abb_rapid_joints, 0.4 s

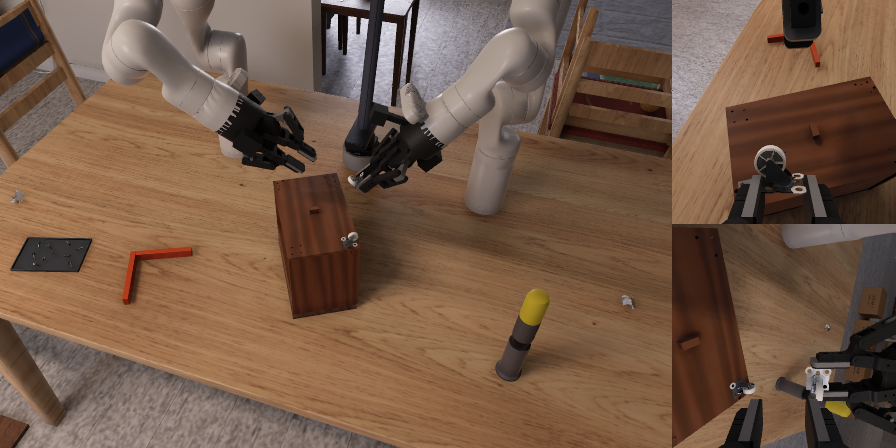R joints 4 26 -14 89 -46 75 -160, 430 2 339, -26 72 -64, -23 60 77, 27. L joints -27 3 -29 122 -53 51 -74, 404 125 306, 24 -65 -72, -95 -30 -4, 24. Camera 1150 309 967, -67 -22 -71, -32 95 1
T_ROB_R: MoveAbsJ [4.3,25.8,-13.9,89.2,-45.8,75.0,-160.3], vmax, fine, tool0;
T_ROB_R: g_MoveTo 26.6;
T_ROB_L: MoveAbsJ [-27.3,2.5,-29.2,122.3,-53.3,50.9,-74.4], vmax, fine, tool0;
T_ROB_L: g_MoveTo 23.8;

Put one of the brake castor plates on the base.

T_ROB_R: MoveAbsJ [4.3,25.8,-13.9,89.2,-45.9,75.0,-160.2], vmax, fine, tool0;
T_ROB_L: MoveAbsJ [-22.8,4.7,-32.9,126.2,-64.1,43.0,-72.6], vmax, fine, tool0;
T_ROB_L: g_MoveTo 14.2;
